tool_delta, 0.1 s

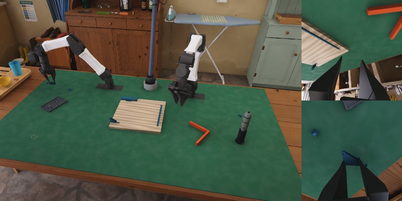R -710 845 1419, 0 100 -3, -77 -2 -64, 32. L 166 771 1060, -32 85 -42, 54 -20 -82, 44. Camera 916, 0 58 82, 100 0 0

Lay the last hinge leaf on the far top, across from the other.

R535520493497502492490 L470482502503488530496
